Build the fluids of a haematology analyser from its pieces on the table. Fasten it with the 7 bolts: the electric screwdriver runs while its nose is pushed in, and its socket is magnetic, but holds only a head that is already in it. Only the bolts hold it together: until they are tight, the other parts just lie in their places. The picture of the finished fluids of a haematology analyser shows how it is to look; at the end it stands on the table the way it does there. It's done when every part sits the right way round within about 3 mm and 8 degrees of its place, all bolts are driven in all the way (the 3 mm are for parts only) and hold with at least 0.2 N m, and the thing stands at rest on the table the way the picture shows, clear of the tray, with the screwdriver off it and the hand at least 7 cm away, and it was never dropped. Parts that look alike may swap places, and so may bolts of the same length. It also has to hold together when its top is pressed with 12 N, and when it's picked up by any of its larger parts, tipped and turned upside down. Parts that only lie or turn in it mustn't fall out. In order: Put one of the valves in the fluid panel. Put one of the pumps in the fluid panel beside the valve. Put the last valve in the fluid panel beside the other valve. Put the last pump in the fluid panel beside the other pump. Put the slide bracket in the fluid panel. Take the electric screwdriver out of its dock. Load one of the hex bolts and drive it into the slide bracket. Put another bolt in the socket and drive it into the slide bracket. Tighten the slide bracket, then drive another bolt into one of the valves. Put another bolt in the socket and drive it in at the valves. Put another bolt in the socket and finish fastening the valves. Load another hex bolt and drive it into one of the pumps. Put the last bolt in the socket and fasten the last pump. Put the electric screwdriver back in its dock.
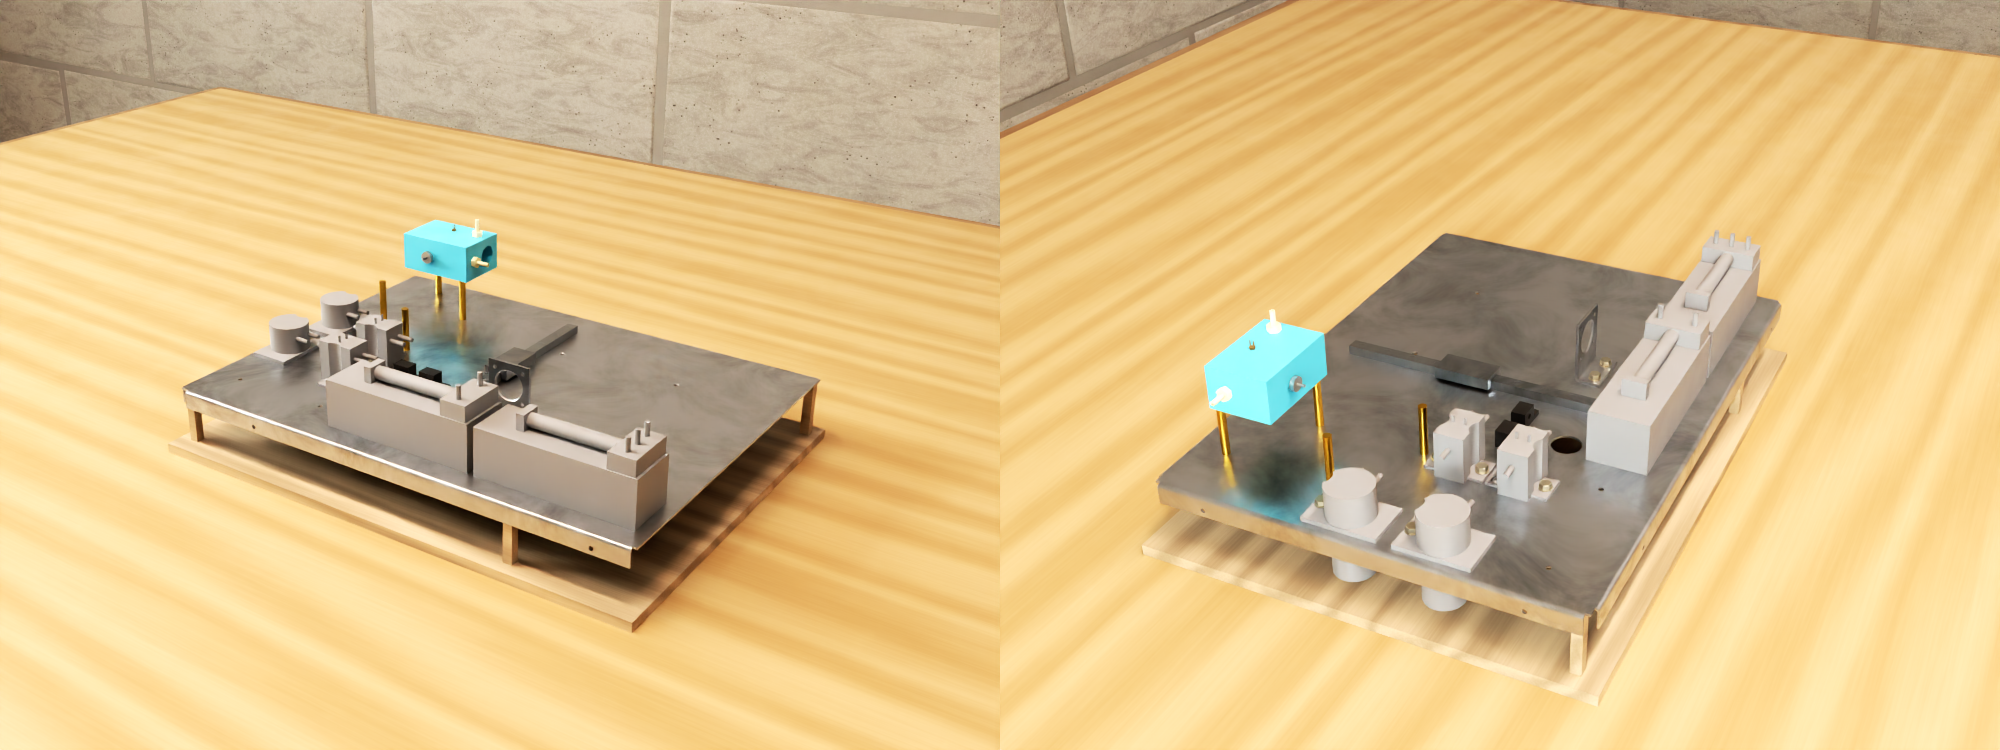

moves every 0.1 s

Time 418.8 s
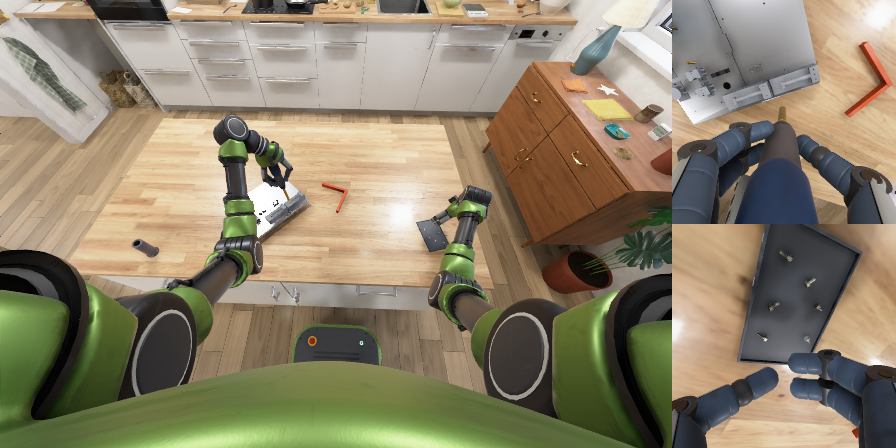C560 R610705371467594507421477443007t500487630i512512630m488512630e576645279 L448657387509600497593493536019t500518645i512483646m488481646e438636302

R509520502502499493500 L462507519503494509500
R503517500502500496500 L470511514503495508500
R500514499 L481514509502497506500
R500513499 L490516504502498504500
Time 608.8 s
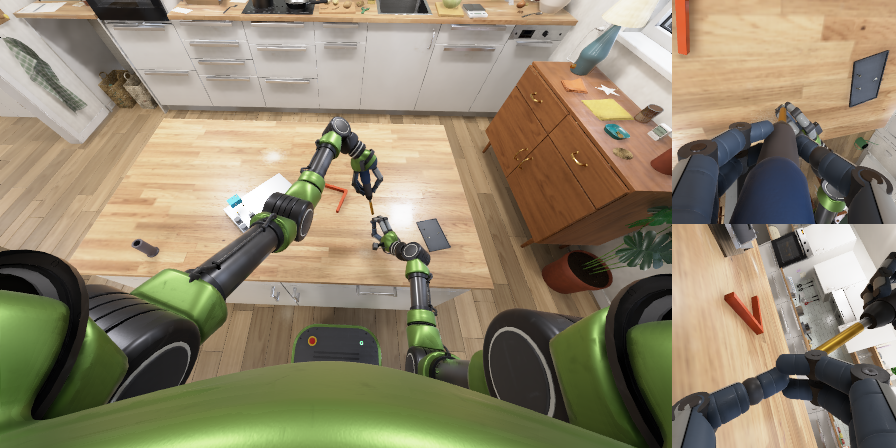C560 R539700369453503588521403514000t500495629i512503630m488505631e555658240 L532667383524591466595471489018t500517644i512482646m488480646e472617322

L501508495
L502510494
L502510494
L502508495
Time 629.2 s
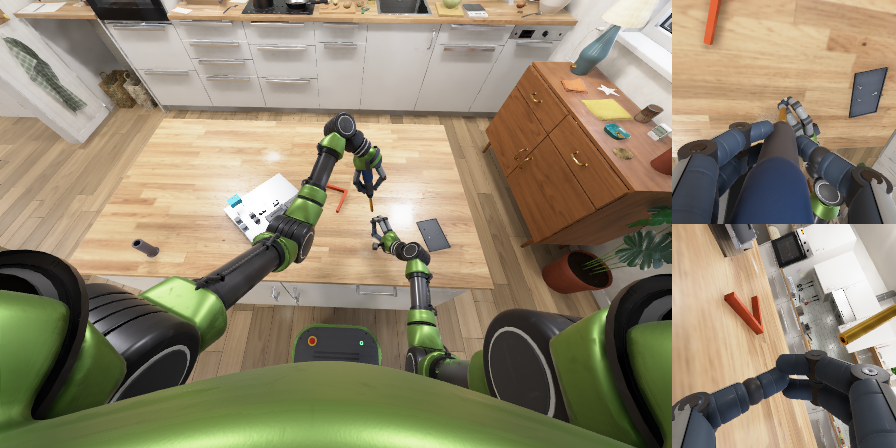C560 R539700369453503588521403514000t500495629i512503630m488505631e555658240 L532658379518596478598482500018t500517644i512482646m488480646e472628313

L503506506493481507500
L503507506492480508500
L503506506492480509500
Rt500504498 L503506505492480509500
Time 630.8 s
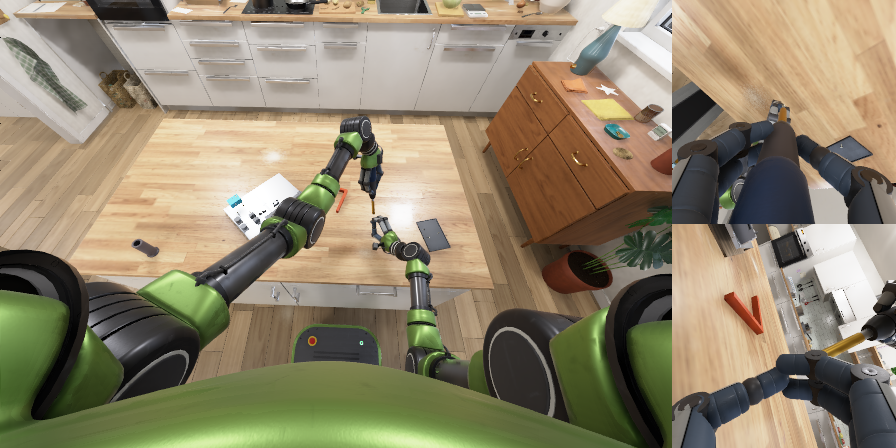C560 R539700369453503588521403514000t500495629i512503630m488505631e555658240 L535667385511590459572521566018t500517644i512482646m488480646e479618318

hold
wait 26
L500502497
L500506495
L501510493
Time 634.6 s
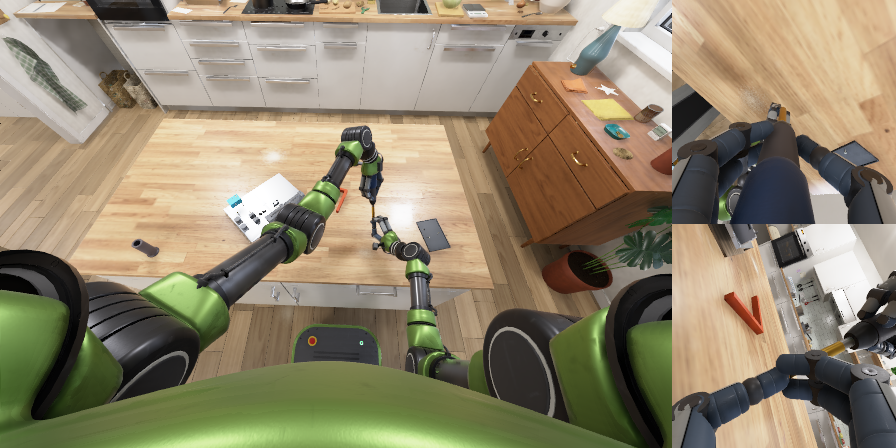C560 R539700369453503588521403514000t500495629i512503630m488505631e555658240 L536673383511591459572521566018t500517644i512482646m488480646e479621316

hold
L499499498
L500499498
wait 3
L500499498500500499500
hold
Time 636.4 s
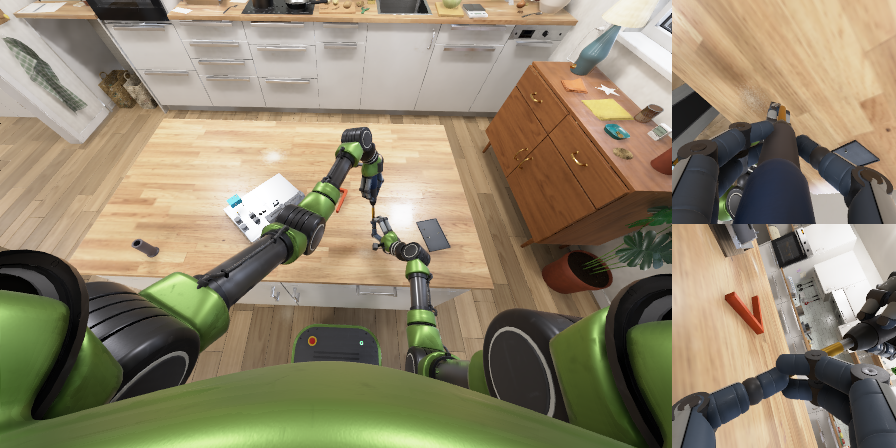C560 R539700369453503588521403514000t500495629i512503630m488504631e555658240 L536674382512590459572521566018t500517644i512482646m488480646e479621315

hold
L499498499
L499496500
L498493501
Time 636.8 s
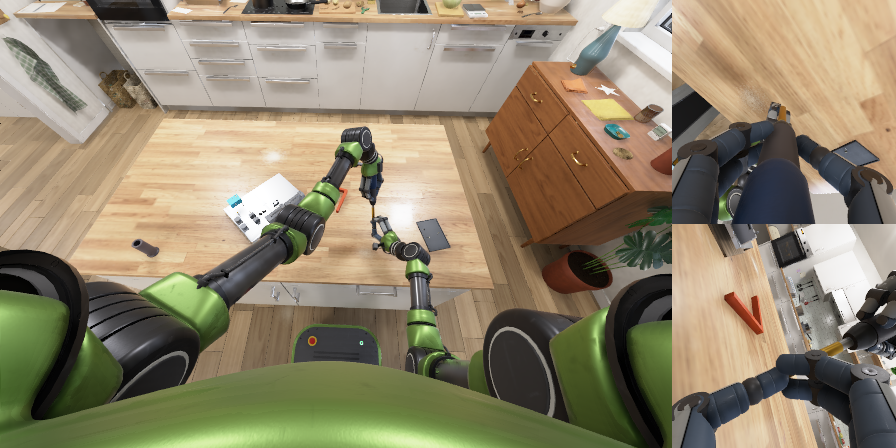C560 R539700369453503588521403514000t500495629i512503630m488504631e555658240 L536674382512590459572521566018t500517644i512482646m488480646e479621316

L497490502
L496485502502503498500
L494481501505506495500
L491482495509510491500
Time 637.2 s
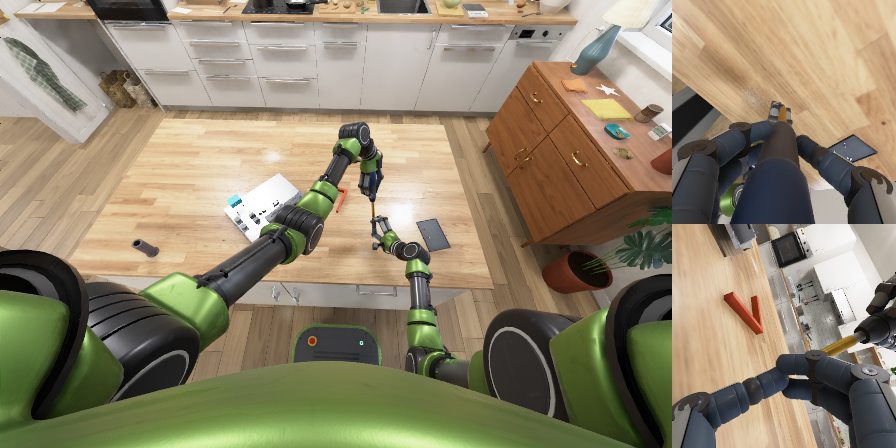C560 R539699369453503588521403514000t500495629i512503630m488504631e555658240 L535669383513591461575516564018t500517644i512482646m488480646e478621316

L487484489512514487500
L485486483513517485500
L484487480514519484500
L485489479514519483500
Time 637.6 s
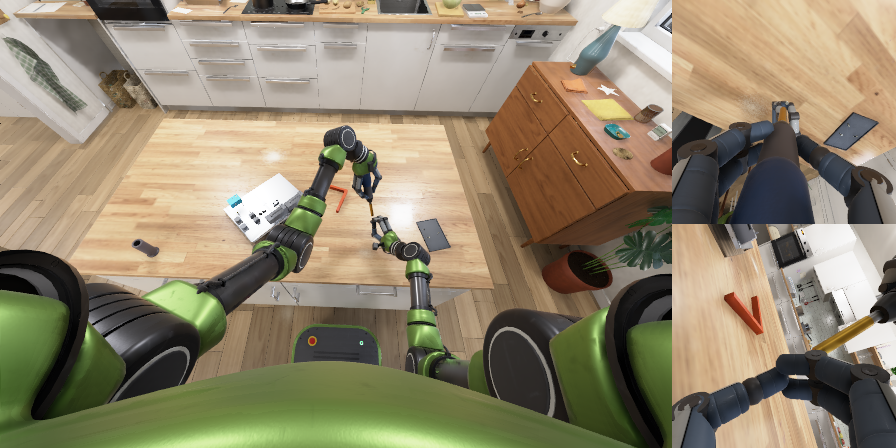C560 R539699369453503588521403514000t500495629i512503630m488504631e555658240 L531665378523593473588492548018t500517644i512482646m488480646e471632308

L485490479515519483500
L485491481514517484500
L486491482513516485500
L488491484510514487500
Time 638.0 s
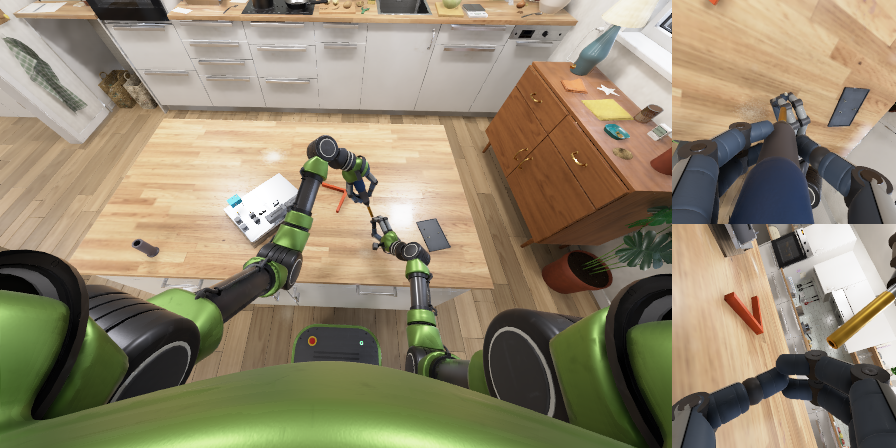C560 R539700370453503588521403514000t500495629i512503630m488504631e556658240 L526662372536592483591469526018t500517644i512482646m488480646e464641300

L490492487509512490500
L493494492506508493500
hold
L498498498
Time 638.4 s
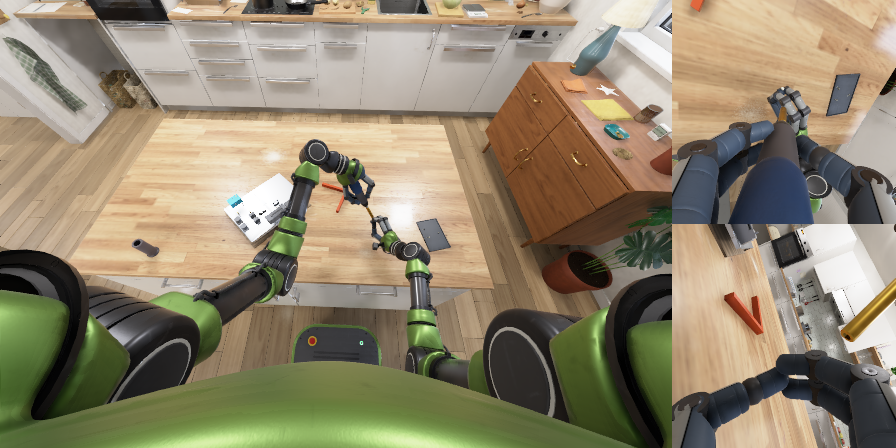C560 R539697367453503588521403514000t500495629i512503630m488504631e556655238 L524658367542590486590460516018t500517644i512482646m488480646e461641294

hold
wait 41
L500499500500501501500
L503501504499504502500
L506503510498507503500
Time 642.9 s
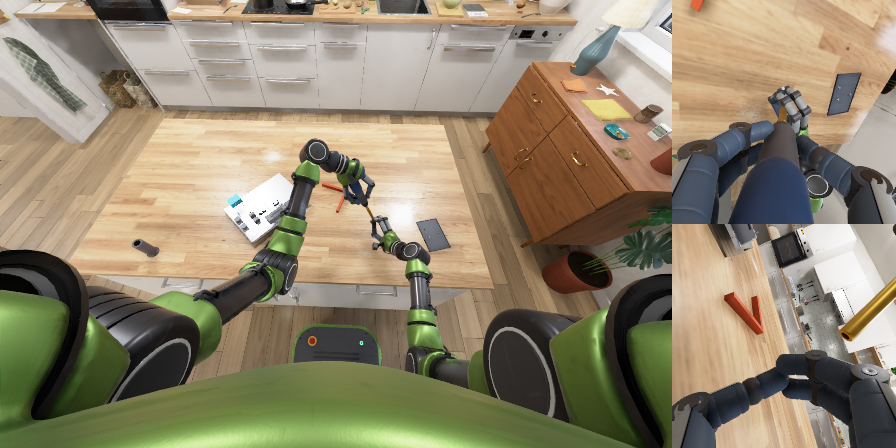C560 R539697367453503588521403514000t500495629i512503630m488504631e556655238 L524658368541590485591461515018t500517644i512482646m488480646e461640295

L510505515497511504500
L512506518497513506500
L512506518497513506500
L511506517497513506500
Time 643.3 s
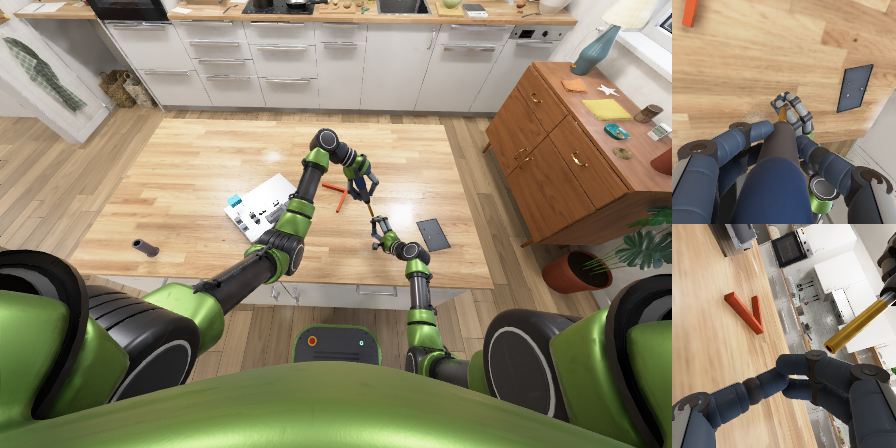C560 R539697367453503588521403514000t500495629i512503630m488504631e556655238 L528661374533591475594467503018t500517644i512482646m488480646e466631306

L510505515498511505500
L508504512498510504500
L507502510499508503500
L505501508499507503500
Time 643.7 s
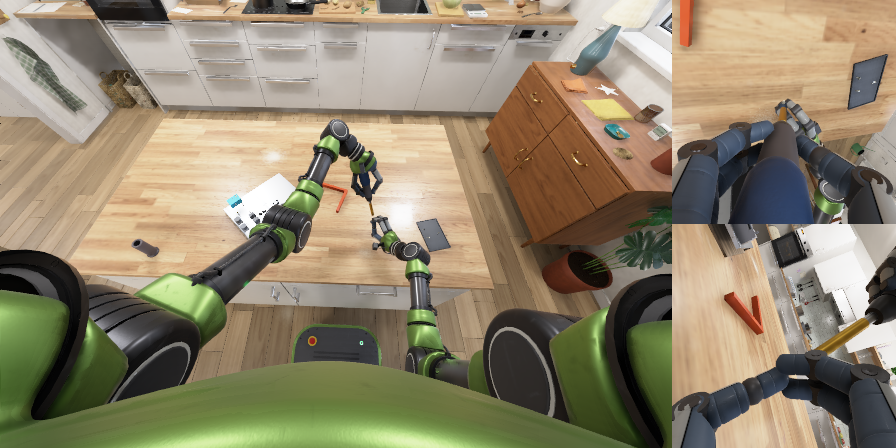C560 R539700369453503588521403514000t500495629i512503630m488504631e555658240 L531666381524592469596472492018t500517644i512482646m488480646e471622318

L503500504
hold
hold
hold
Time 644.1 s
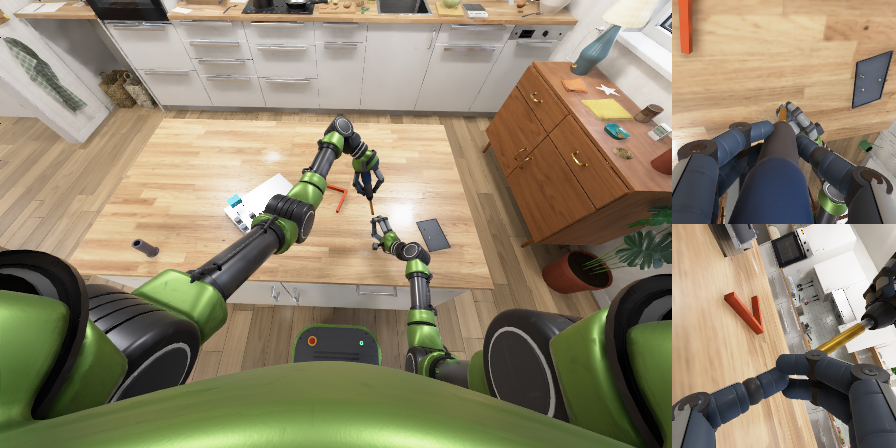C560 R539699369453503588521403514000t500495629i512503630m488504631e555658240 L532667382521592468596474488018t500517644i512482646m488480646e473617321

hold
hold
hold
hold
L499498499
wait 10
Rt500505497
hold
hold
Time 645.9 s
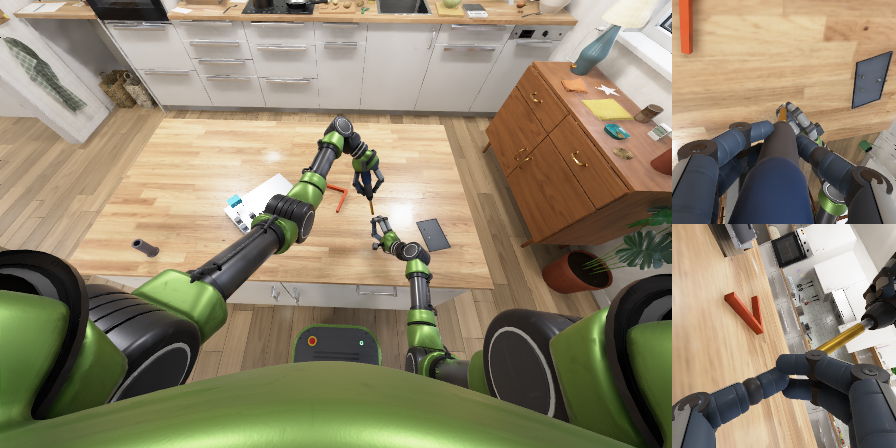C560 R539700369453503588521403514000t500495629i512503630m488505631e555658240 L532667382522592468596474488018t500517644i512482646m488480646e473617321

hold
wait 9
L500501498
L501506496
L502509494
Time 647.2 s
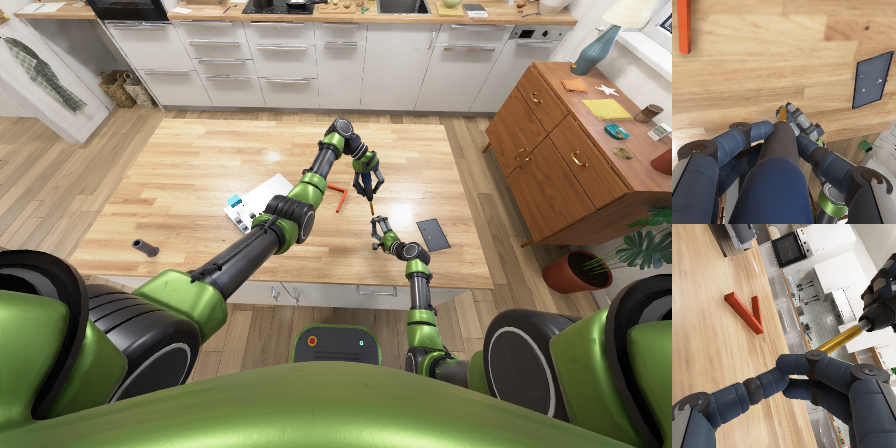C560 R539700369453503588521403514000t500495629i512503630m488505631e555658240 L533668382521592468596474488018t500517644i512482646m488480646e473618321

L502510494
L502509495
L501508496
L500505496
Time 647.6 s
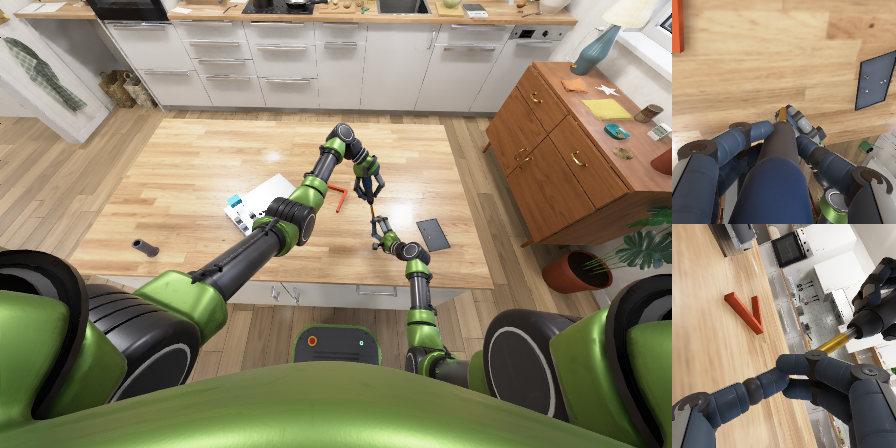C560 R539700369453503588521403514000t500495629i512503630m488505631e555658240 L534672381521592468596474488018t500517644i512482646m488480646e473619320

L500503497
L500501497
L500500498
hold
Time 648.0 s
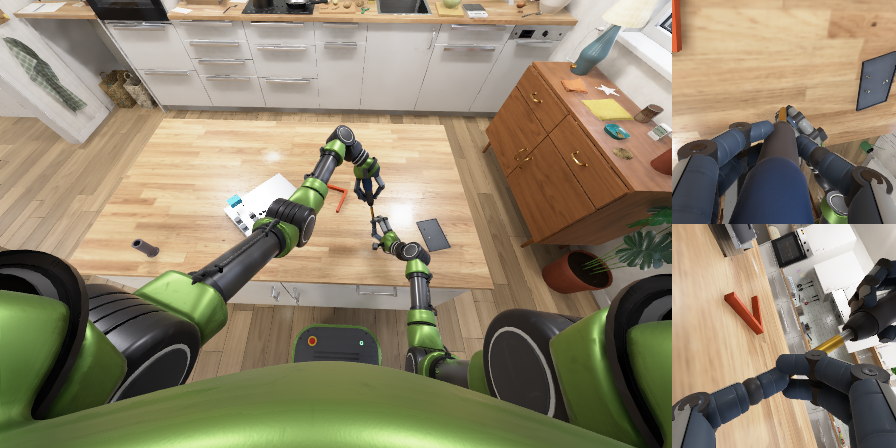C560 R539700369453503588521403514000t500495629i512503630m488505631e555658240 L534673380521592468596474488018t500517644i512482646m488480646e473619319

L499499499
L500499498
hold
L500499498
hold
L500499498
hold
L501499498
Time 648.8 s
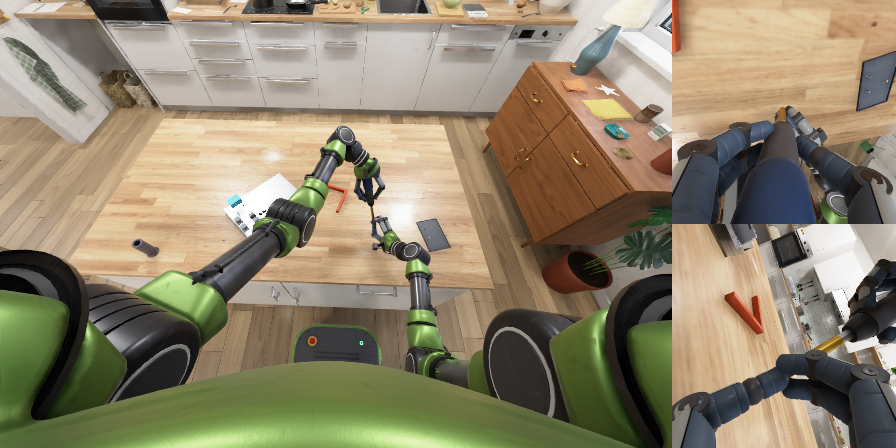C560 R539700369453503588521403514000t500495629i512503630m488505631e555658240 L534673380521592468596474488018t500517644i512482646m488480646e473619319

hold
hold
hold
L500500498
L499500498
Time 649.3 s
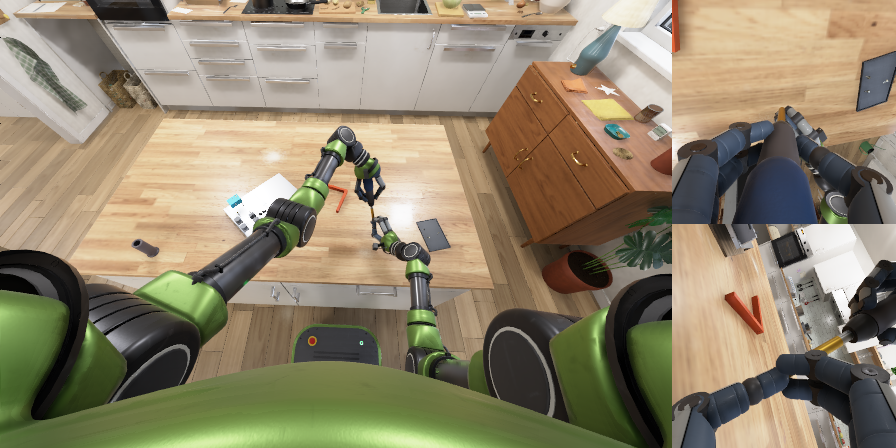C560 R539700369453503588521403514000t500495629i512503630m488504631e555658240 L534673380521592468596474488018t500517644i512482646m488480646e474619319

hold
hold
L499500498
hold
L499500498
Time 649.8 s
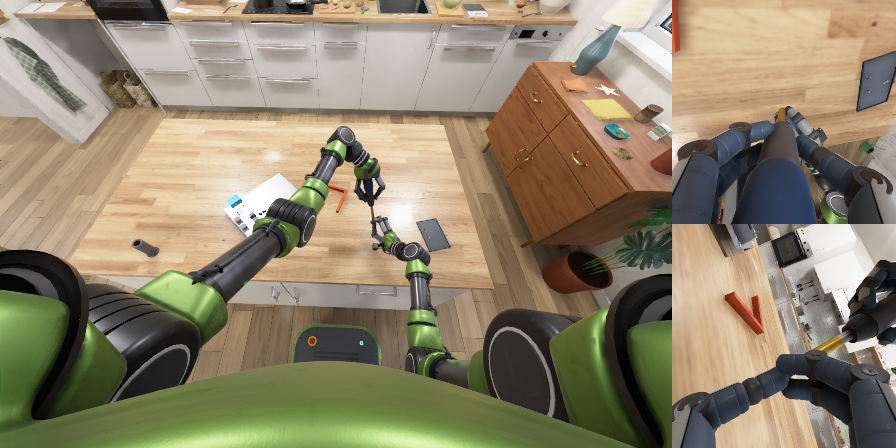C560 R539700369453503588521403514000t500495629i512503630m488504631e555658240 L534673380521592468596474488018t500517644i512482646m488480646e474619319

hold
hold
L498498499
L497494500
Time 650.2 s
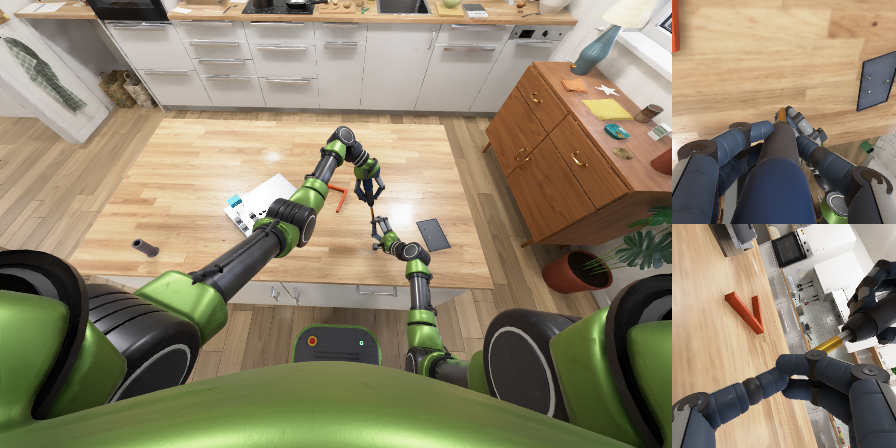C560 R539700369453503588521403514000t500495629i512503630m488504631e555658240 L534673380521592468596474488018t500517644i512482646m488480646e474619319

L497490502
L496484502501499499500
L494477500503499499500
L491473495506498500500
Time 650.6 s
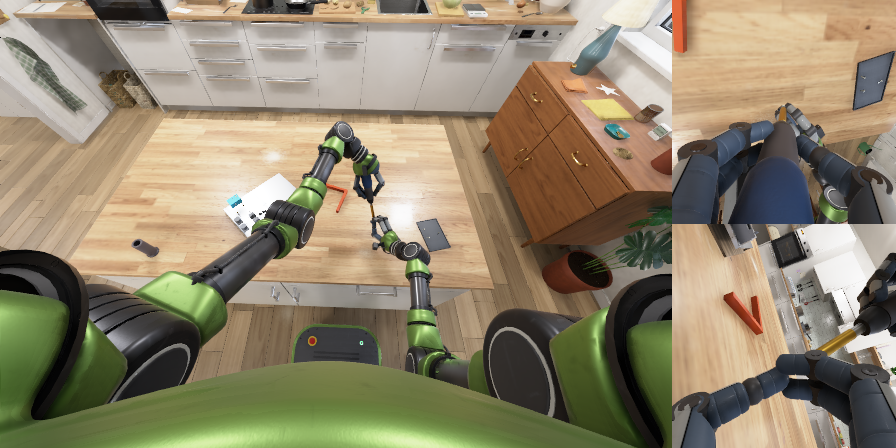C560 R539699369453503588521403514000t500495629i512503630m488505631e555658240 L533668381522593470596473489018t500517644i512482646m488480646e473620319

L490470490509498500500
L490471487510497499500
L492473487509498499500
L495481490506498499500
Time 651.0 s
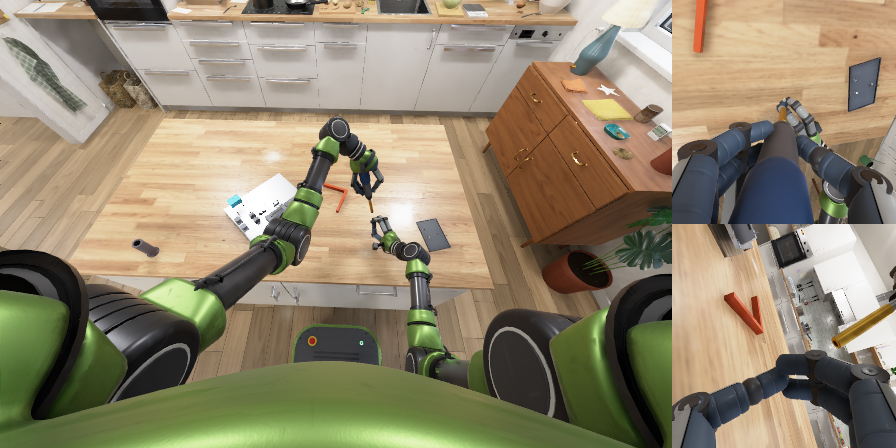C560 R539699369453503588521403514000t500495629i512503630m488505631e555658240 L530659377524595481596474488018t500517644i512482646m488480646e470629312

L497489495503499500500
hold
L499498499
hold
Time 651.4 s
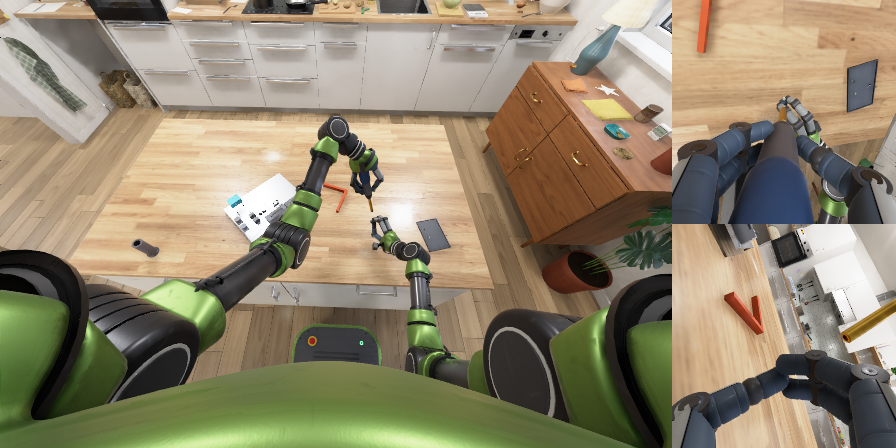C560 R539700370453503588521403514000t500495629i512503630m488505631e555658240 L530658377524596483596474489018t500517644i512482646m488480646e469631310

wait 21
Lt500472485
hold
hold
hold
hold
hold
hold
hold
hold
hold
hold
hold
hold
hold
hold
hold
hold
R500499499
R506500497496503502500
R514501496492508504500
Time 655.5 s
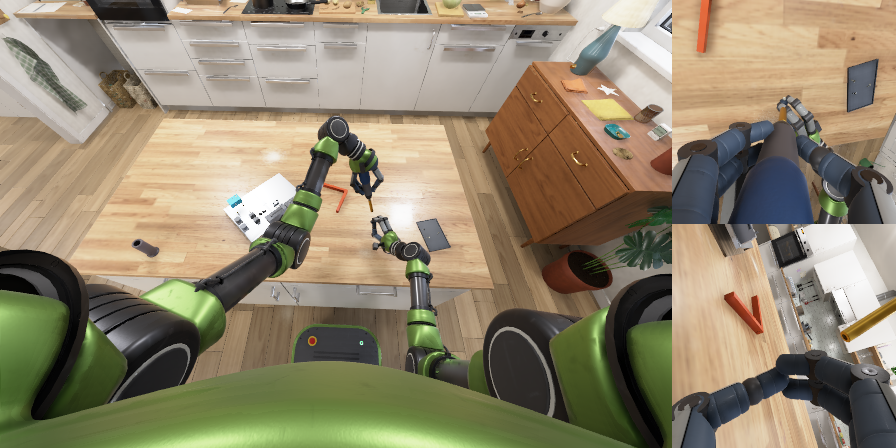C560 R540700369454504589521403515000t500495629i512503630m488505631e555658240 L530658377524596482596474489018t500517644i512482646m488480646e469631310

R523502494487513506500
R529501492484517508500
R537501491480521510500
R543501490476524511500
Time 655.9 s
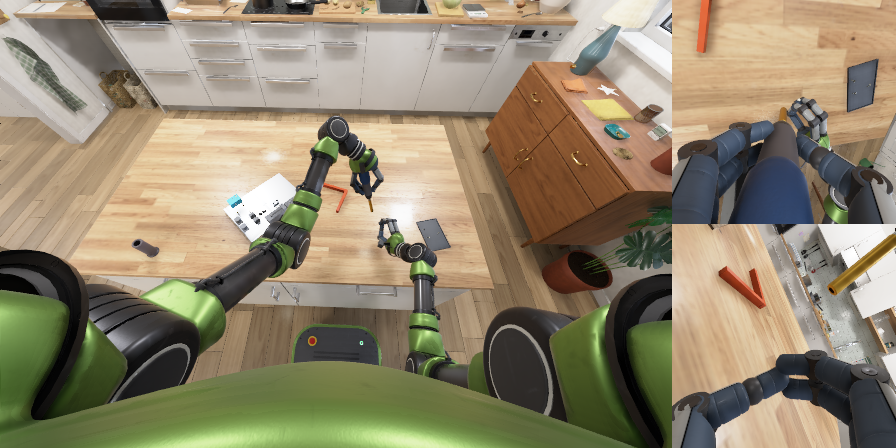C560 R550701367470517594534410527000t500495629i512503630m488505631e555658237 L530658377524596482596474489018t500517644i512482646m488480646e469631310

R547500490474526512500
R549499490474527513500
R550499490474528513500
R550499491474528513500
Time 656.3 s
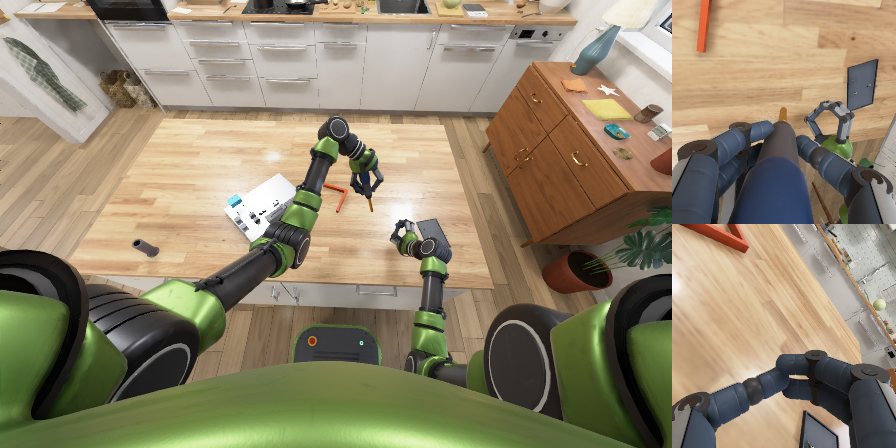C560 R567702364494543590557427538000t500495629i512503630m488505631e554658238 L530658377524596482596474489018t500517644i512482646m488480646e469631310

R550499491473528512500t500504498
R550499492473527513500
R550500492473527513500
R550502493473527513500
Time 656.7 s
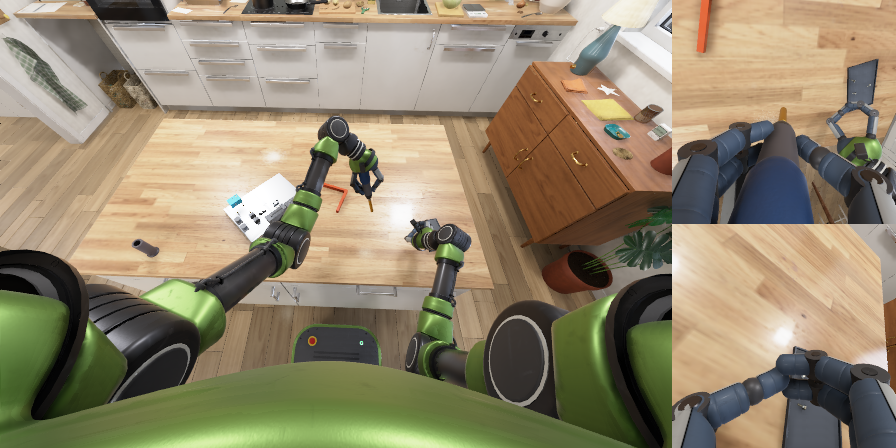C560 R585702361512570571579450536000t500495629i512503630m488505631e558658248 L530658377524596482596474489018t500517644i512482646m488480646e469631310

R547506493473527512500
R545508494474526512500
R539512494477523511500
R533515495480520509500
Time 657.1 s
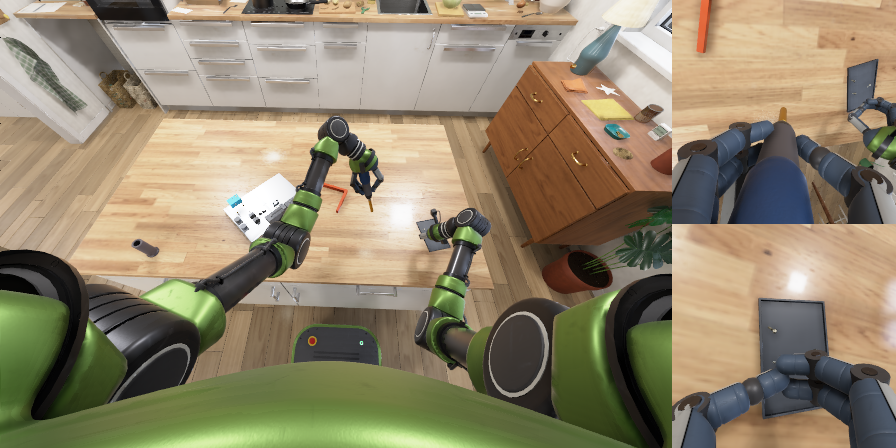C560 R601706358517589541594472521000t500495629i512503630m488505631e566655262 L529658377524596482596474489018t500517644i512482646m488480646e469631310

R523518496485515507500
R514519497489511504500
R506517498494506502500
R502513499
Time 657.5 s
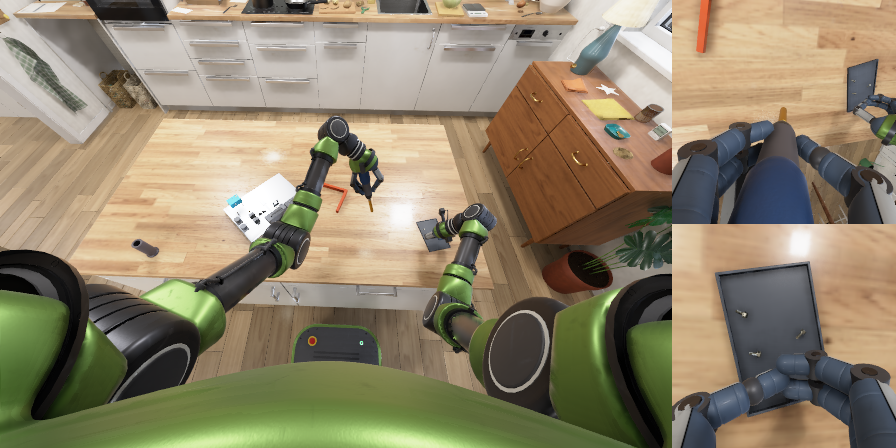C560 R607713356516596525598481510000t500495629i512503630m488505631e571653270 L529658377524596482596474489018t500517644i512482646m488480646e469631310

R500511498
R499510499
R499510499
R499510499
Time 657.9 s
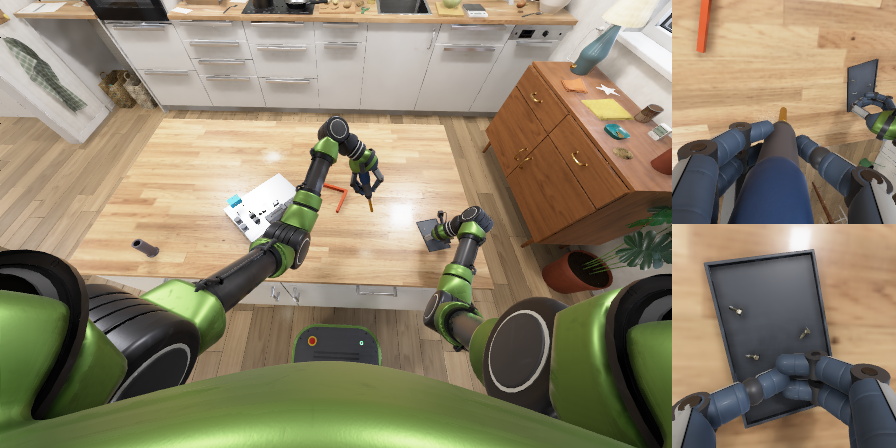C560 R607717356516596524598481509000t500495629i512503630m488505631e572653270 L529658377524596482596474489018t500517644i512482646m488480646e469631310

R499507499
hold
hold
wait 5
Rt500502499i500498499m500497498
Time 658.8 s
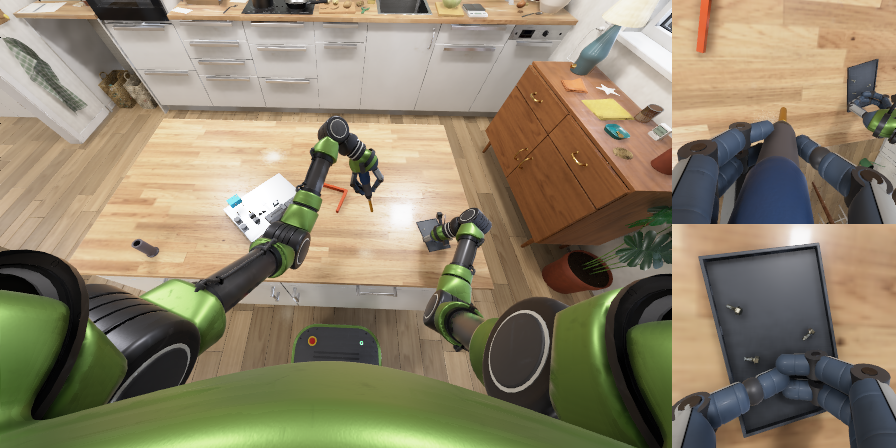C560 R607719356516596524598481510000t500495629i512503630m488505631e572653270 L529658377524596482596474489018t500517644i512482646m488480646e469631310

Rt500501500i500499500m500499500
Rt500499500i500501500m500501500
Rt500497500i500503500m500503500
Rt500496500i500504500m500505500
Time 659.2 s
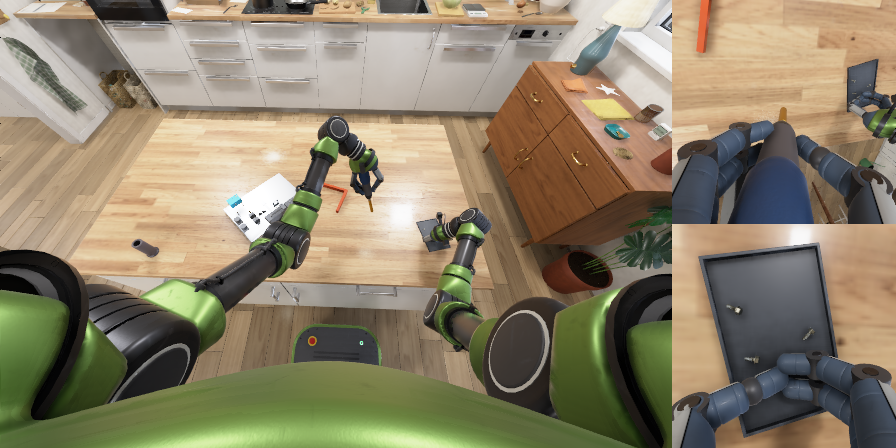C560 R607719356516596524598481510000t500494629i512504630m488505631e572653270 L529658377524596482596474489018t500517644i512482646m488480646e469631310

Rt500493500i500507500m500507500
Ri500507500
hold
hold
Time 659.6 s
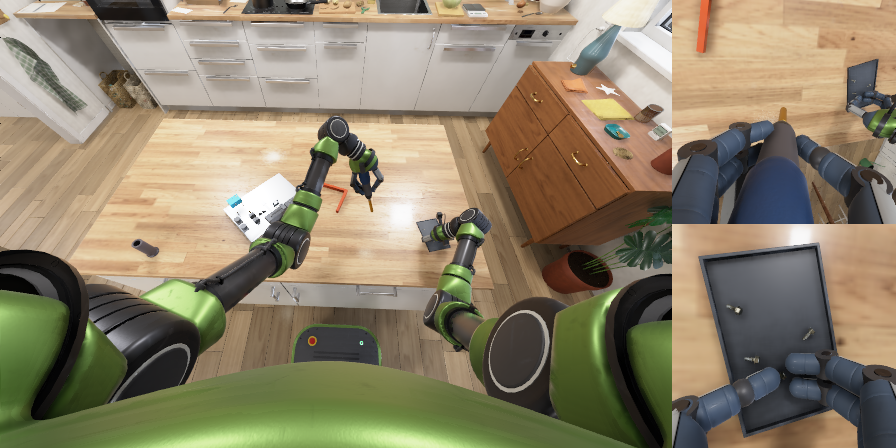C560 R607719356516596524598481510006t500488629i512511630m488512631e572653270 L529658377524596482596474489018t500517644i512482646m488480646e469631310

hold
R499498499
R499495499
R499492499
R499489499
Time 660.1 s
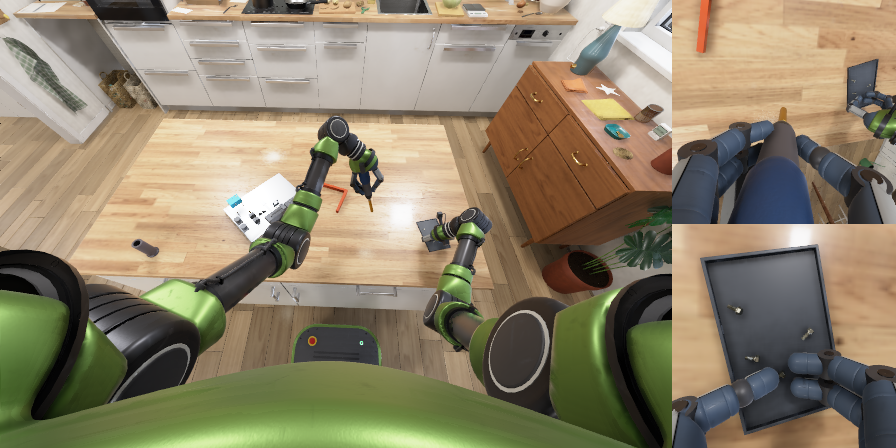C560 R607718356516596524598481510007t500487629i512512630m488512631e572653270 L529658377524596482596474489018t500517644i512482646m488480646e469631310

R500486499
R500483498
R500480496
R500476494
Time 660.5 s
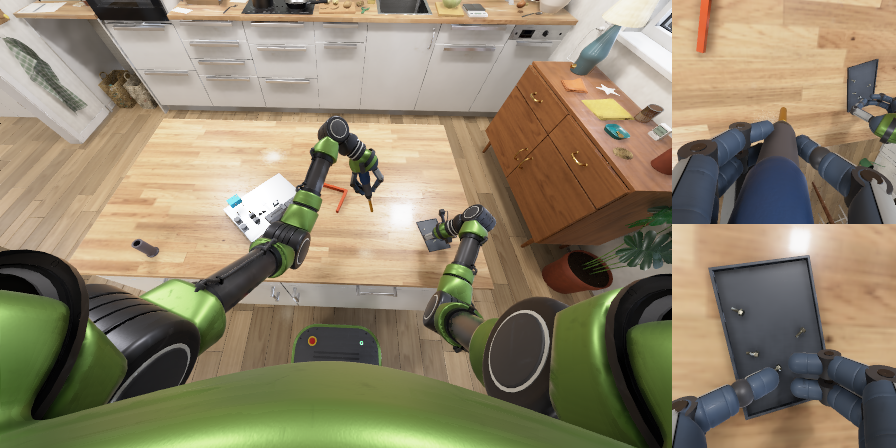C560 R608713356516596524598481510007t500487629i512512630m488512631e571653270 L529658377524596482596474489018t500517644i512482646m488480646e469631310

R500475494
R499475494
R499478495
R499482496
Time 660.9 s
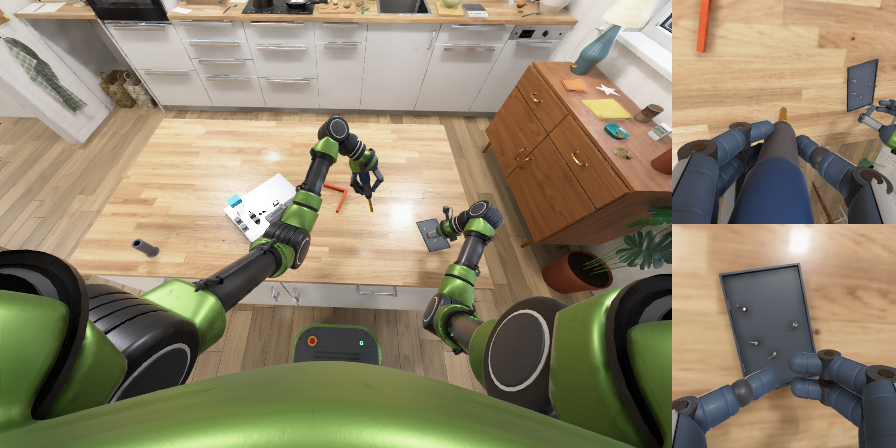C560 R608705354516596524598481509007t500487629i512512630m488512631e571653268 L529658377524596482596474489018t500517644i512482646m488480646e469631310

R500487497
R500492498
hold
hold
